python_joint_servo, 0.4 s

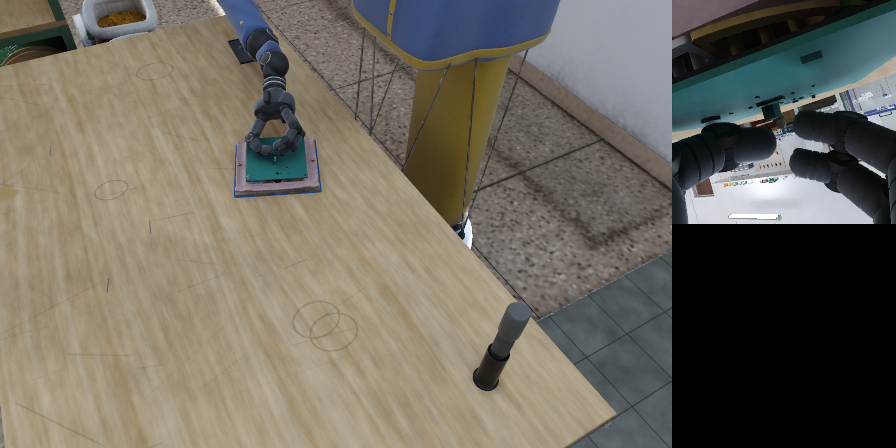R joints 60 44 -109 130 14 -28 -16, 543 124 824, 41 84 -36, -77 53 35, 10, tips 0 -17 158, 15 15 160, -15 15 160. Torso joints 675. Base. Camera 895 1080 1696, -32 -58 -75, -88 48 1
arm.servo_j([1.041, 0.760, -1.901, 2.262, 0.249, -0.485, -0.275])
arm.gripper.move(0.010)
arm.move_thumb(0.000, -0.017, 0.158)
arm.move_index(0.015, 0.015, 0.160)
arm.move_middle(-0.015, 0.015, 0.160)
torso.move(0.675)
base.move(0.000, 0.000, 0.000)

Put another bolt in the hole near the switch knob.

arm.servo_j([1.038, 0.746, -1.896, 2.248, 0.247, -0.485, -0.271])
arm.move_middle(-0.015, 0.016, 0.160)
